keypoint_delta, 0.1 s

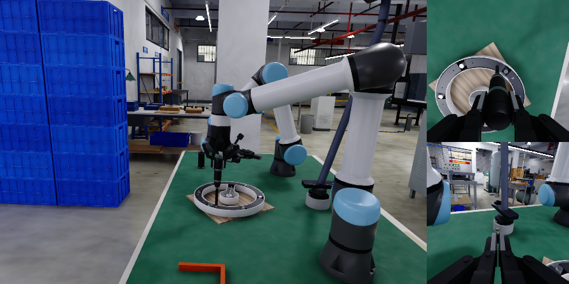R 223 373 1306, 90 9 -43, -43 -7 -90, 2. L 30 320 1017, -2 100 1, -100 -2 1, 29. Camera 542, 1 23 97, 100 -3 0

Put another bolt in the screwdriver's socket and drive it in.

R509505478493480480495482489 L500505500529500499471499500
